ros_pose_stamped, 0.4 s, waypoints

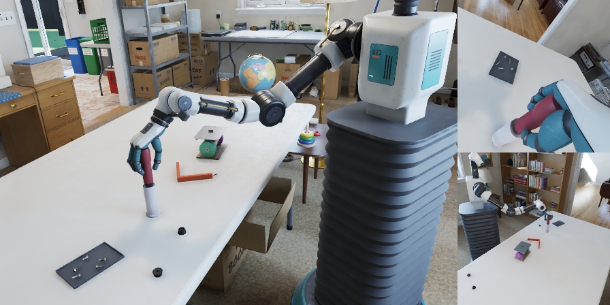R 672 -363 166, 7 4 -100, 100 1 7, 31, tips 15 25 124, 23 70 125, 6 71 125, -10 40 65, -21 40 59. Base. Camera 1040 605 682, -51 -74 -43, -81 58 -4
pose: {position: {x: 0.6716, y: -0.3625, z: 0.1659}, orientation: {x: 0.704, y: 0.709, z: 0.040, w: 0.012}}
gripper: {position: 0.0309}
thumb: {thumb_x: 0.0153, thumb_y: 0.0248, thumb_z: 0.1238}
index: {index_x: 0.0234, index_y: 0.0703, index_z: 0.1251}
middle: {middle_x: 0.0064, middle_y: 0.0710, middle_z: 0.1251}
ring: {ring_x: -0.0097, ring_y: 0.0403, ring_z: 0.0652}
little: {little_x: -0.0214, little_y: 0.0395, little_z: 0.0590}
base: {forward: 0.0000, left: 0.0000, turn_left: 0.000}

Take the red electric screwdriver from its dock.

pose: {position: {x: 0.6714, y: -0.3624, z: 0.1653}, orientation: {x: 0.704, y: 0.709, z: 0.040, w: 0.011}}
gripper: {position: 0.0273}
thumb: {thumb_x: 0.0153, thumb_y: 0.0282, thumb_z: 0.1243}
index: {index_x: 0.0234, index_y: 0.0710, index_z: 0.1251}
middle: {middle_x: 0.0063, middle_y: 0.0707, middle_z: 0.1251}
ring: {ring_x: -0.0097, ring_y: 0.0403, ring_z: 0.0654}
little: {little_x: -0.0206, little_y: 0.0395, little_z: 0.0595}
base: {forward: -0.0002, left: -0.0001, turn_left: 0.000}
